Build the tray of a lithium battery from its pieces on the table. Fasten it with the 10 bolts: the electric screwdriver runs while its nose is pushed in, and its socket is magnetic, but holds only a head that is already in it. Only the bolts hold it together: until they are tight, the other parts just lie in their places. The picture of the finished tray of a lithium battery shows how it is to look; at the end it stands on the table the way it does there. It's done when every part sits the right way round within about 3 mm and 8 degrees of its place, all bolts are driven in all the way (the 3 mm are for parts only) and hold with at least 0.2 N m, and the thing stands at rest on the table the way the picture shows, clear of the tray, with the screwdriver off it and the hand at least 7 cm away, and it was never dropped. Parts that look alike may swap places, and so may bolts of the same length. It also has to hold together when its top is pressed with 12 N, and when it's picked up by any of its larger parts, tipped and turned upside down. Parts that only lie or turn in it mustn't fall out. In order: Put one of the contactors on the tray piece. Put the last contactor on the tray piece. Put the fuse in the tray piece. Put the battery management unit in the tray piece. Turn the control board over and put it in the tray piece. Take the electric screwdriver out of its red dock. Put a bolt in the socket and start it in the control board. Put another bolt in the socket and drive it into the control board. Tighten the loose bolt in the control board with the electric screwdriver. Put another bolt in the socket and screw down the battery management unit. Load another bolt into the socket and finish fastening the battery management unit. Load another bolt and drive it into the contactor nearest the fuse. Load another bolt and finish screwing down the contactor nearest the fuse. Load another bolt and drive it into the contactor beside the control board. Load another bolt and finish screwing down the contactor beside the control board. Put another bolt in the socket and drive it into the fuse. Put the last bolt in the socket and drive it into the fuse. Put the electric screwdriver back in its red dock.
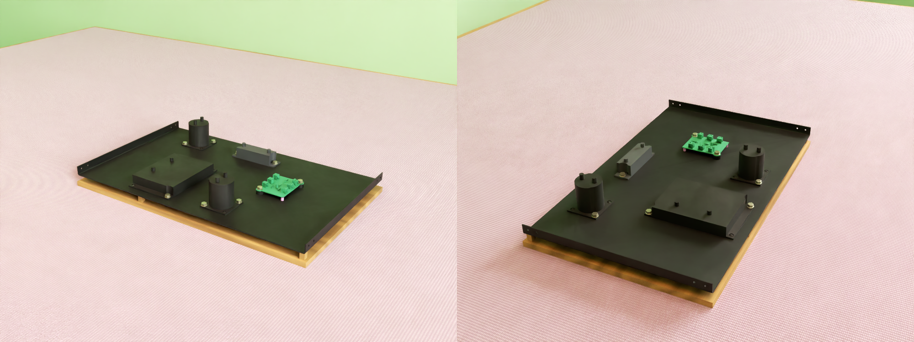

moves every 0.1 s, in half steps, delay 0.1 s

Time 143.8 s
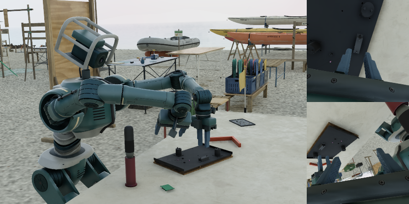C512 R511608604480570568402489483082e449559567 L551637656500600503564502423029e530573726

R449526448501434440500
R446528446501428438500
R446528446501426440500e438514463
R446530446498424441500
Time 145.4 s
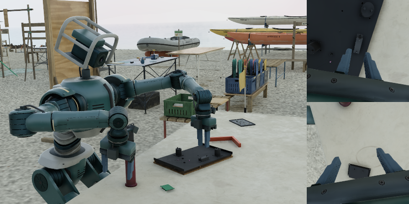C512 R465630560491597522595515472082e396577546 L551637656500600503564502423029e530573726

R444526446488406481500
R446526446486408482500
R451524450485414486500
R459520455487424491500
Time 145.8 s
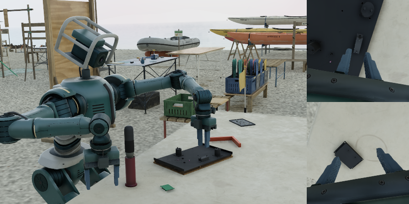C512 R453635549496600508593501536082e382583548 L551637656500600503564502423029e530573726

R466516464491438493500
R473512473492452495500
R482508484494468497500
R491504491496482500500
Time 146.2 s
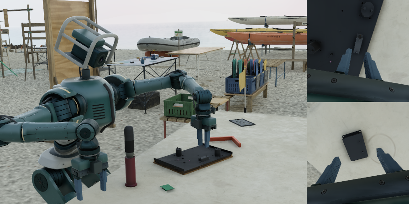C512 R447638542499600500571501571082e373586551 L551637656500600503564502423029e530573726

hold
hold
hold
hold
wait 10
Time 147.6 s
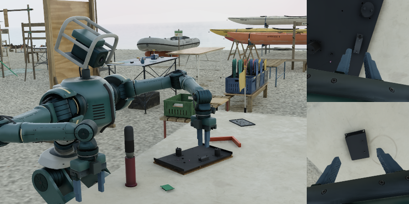C512 R446639541499600499567502574082e372586552 L551637656500600503564502423029e530573726

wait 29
R500504498
R502510496
R507518495
R509526495
R509532493
